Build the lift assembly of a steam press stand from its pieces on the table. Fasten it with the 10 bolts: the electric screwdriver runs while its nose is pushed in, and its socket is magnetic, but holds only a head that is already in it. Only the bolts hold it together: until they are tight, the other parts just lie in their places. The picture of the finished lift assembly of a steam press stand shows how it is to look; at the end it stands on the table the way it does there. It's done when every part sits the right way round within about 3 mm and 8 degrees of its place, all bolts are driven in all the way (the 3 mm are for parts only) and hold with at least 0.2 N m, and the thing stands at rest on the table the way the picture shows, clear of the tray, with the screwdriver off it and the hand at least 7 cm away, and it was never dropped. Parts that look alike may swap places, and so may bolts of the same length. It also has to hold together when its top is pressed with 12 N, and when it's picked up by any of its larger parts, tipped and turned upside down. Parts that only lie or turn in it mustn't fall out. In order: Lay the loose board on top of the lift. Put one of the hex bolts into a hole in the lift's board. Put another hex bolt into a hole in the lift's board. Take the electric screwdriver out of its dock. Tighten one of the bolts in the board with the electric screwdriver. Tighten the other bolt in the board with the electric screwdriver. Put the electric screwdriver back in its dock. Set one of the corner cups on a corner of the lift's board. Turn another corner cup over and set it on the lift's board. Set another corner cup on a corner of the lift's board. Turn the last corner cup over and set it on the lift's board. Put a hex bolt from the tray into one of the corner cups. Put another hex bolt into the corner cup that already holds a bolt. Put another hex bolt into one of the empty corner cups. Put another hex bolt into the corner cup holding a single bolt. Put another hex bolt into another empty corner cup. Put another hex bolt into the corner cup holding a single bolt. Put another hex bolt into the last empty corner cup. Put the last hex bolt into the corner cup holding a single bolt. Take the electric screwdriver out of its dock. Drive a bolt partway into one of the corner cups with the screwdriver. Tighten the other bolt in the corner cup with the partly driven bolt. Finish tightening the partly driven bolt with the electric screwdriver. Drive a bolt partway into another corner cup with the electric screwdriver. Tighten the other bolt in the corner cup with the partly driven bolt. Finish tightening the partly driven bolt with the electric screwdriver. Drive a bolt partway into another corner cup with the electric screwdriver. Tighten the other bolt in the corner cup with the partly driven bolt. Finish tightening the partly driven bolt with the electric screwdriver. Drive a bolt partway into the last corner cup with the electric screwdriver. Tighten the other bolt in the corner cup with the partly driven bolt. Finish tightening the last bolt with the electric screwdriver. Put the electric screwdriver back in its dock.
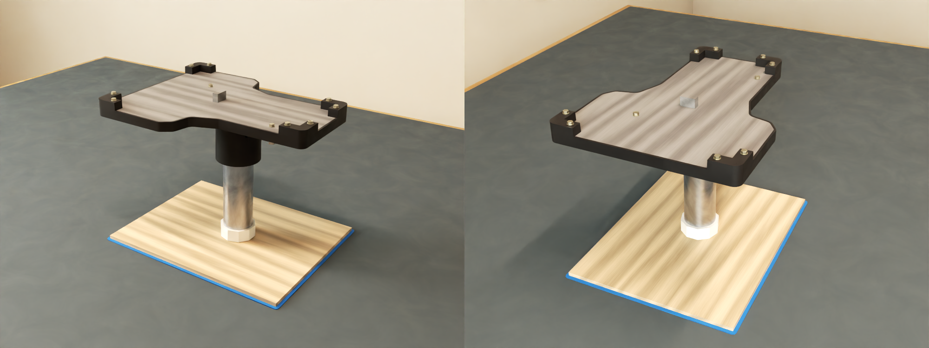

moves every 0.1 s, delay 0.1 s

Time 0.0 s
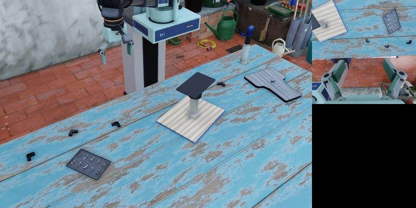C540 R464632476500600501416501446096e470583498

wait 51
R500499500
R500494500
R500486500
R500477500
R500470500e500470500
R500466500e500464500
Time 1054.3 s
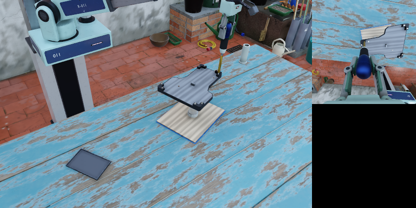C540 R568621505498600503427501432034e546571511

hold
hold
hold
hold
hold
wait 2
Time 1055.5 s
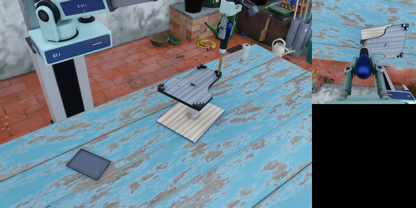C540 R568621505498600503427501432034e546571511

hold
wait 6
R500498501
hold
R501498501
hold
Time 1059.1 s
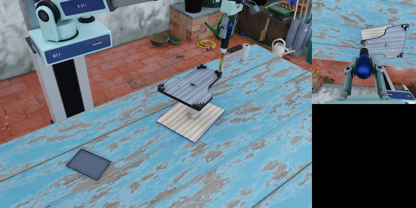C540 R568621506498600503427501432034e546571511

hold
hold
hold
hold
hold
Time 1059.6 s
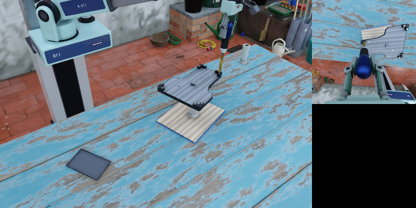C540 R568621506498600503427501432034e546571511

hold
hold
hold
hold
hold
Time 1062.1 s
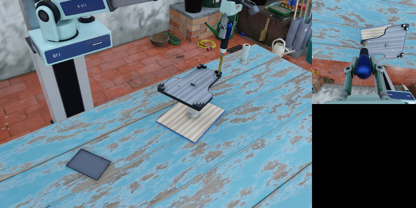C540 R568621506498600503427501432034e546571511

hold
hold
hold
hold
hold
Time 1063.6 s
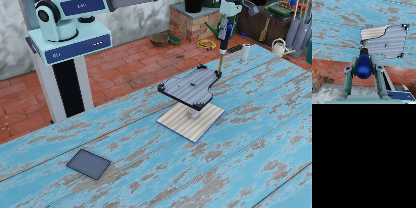C540 R568622506498600503427501432034e546572511

R501502500
R501503500
hold
R501503500
hold
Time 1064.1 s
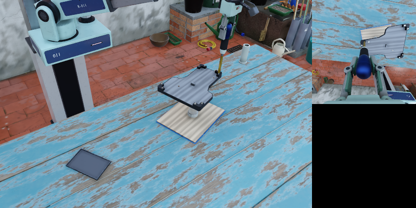C540 R568622506498600503427501432034e546572511

hold
hold
hold
hold
R501503500
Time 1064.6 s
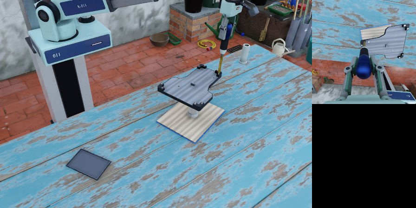C540 R568622506498600503427500432034e547572511

hold
hold
R501503500
R500503500
R499503499
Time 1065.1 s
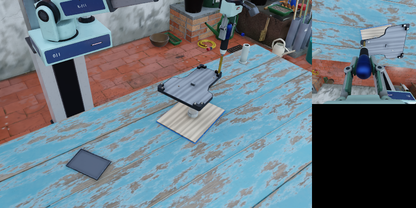C540 R568622506497600503427500432034e547572511

hold
hold
R500503500
hold
R501504500
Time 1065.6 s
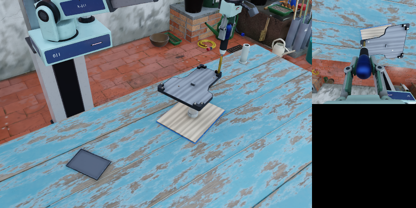C540 R568622505498600503427501432034e546572511

hold
R502504500
R501504500
R501504500
hold
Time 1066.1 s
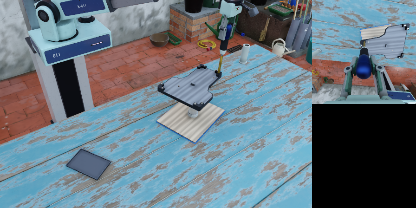C540 R568622505497600503427500432034e546573511

hold
hold
hold
hold
hold
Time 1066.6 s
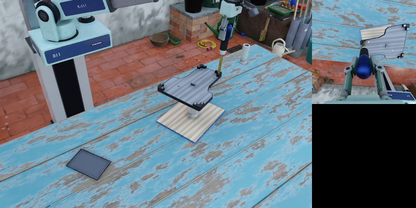C540 R568623505498600503427501432034e546573511

hold
hold
hold
hold
hold
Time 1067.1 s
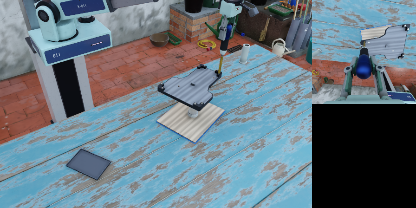C540 R568623505498600503427501432034e546573511

hold
hold
hold
hold
hold
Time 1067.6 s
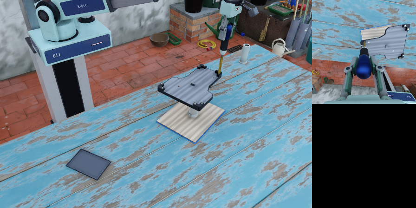C540 R568623505498600503427501432034e546573511

hold
hold
hold
hold
hold
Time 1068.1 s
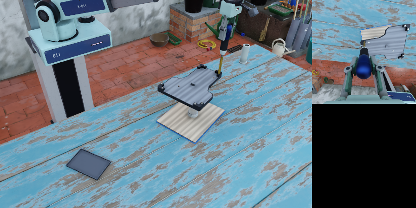C540 R568623505498600503427501432034e546573511

hold
hold
hold
hold
hold
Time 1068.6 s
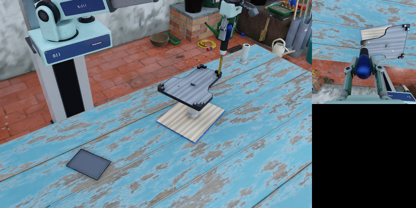C540 R568623505498600503427501432034e546573511

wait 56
R500503500
hold
hold
R500504500
hold
hold
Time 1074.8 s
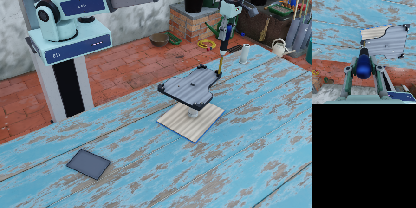C540 R568623505498600503427501432034e546573511

hold
hold
hold
hold
hold
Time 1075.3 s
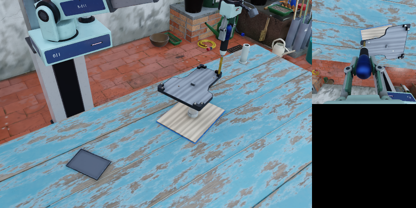C540 R568623505498600503427501432034e546573511

hold
R499503500
hold
R499503500500500500500
hold
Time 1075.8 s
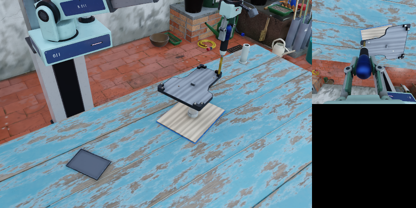C540 R568623505499600503427501432034e546573511

R500503500
hold
R500504500
hold
hold
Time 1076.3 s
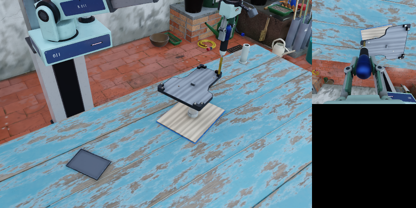C540 R568623506499600503427501432034e546573511

hold
hold
hold
hold
hold
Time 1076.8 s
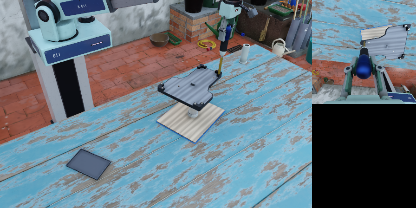C540 R568624506499600503427501432034e546574511

R501503500
hold
R501504500
hold
R500504501
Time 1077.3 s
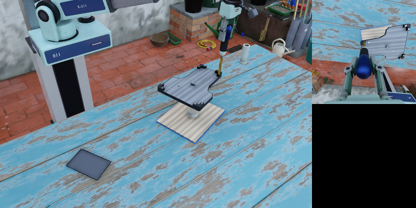C540 R568624506498600503427501432034e546574511

hold
hold
hold
hold
hold
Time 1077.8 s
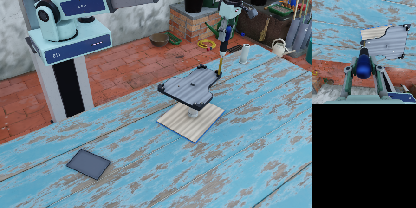C540 R568624506498600503427501432034e546574512

hold
hold
hold
hold
R500503499
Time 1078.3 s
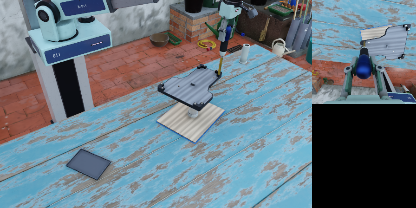C540 R568624506498600503427501432034e546574512

hold
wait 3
R501504500
hold
hold
hold
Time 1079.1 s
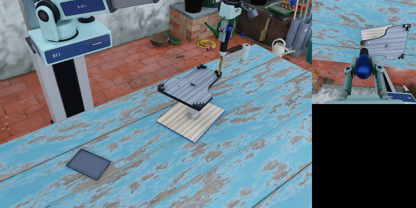C540 R568624505498600503427501432034e546574511

hold
hold
hold
hold
hold
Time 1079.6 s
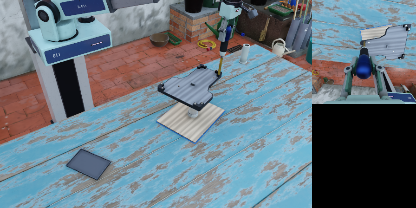C540 R568624505498600503427501432034e546574511

hold
hold
hold
hold
hold
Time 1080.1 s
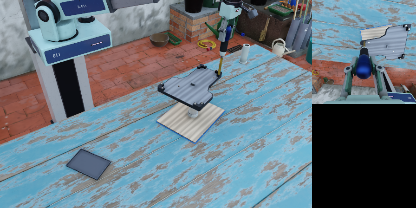C540 R568624505498600503427501432034e546574511

hold
hold
hold
hold
hold
